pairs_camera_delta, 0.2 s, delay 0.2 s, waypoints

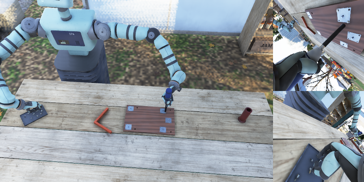R -638 128 1352, 0 64 77, 90 -33 28, 4, tips 14 27 90, 15 51 92, 5 36 62. L 193 86 1207, 20 84 -50, 97 -23 0, 0, tips 31 -54 86, 17 -29 61, 5 -28 60. Base. Camera 1905, 0 -64 -77

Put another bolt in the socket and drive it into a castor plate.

R: position x=-1 y=+0 z=+0 rotation rx=-0.1 ry=+0.3 rz=-0.2 grip=-1 thumb thumb_x=+0 thumb_y=+0 thumb_z=+1 index index_x=+0 index_y=+0 index_z=+0 middle middle_x=+0 middle_y=+0 middle_z=+0 | L: position x=-50 y=-32 z=-39 rotation rx=+0.6 ry=+0.1 rz=+0.0 thumb thumb_x=-3 thumb_y=-9 thumb_z=-6 index index_x=+2 index_y=-8 index_z=-18 middle middle_x=+0 middle_y=-9 middle_z=-13 | base forward=+0 left=-1 turn_left=+0.0
